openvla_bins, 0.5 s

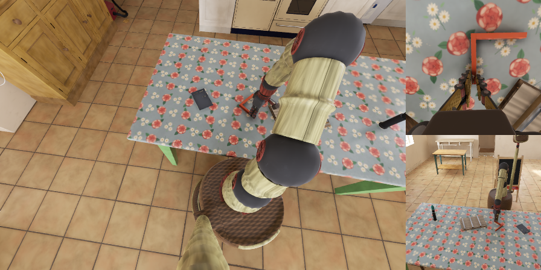R 310 -132 959, 0 40 92, 73 -63 27, 12. Base. Camera 1623, 0 -40 -91

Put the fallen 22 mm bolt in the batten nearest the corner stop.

126 124 123 108 146 120 23 128 128 128
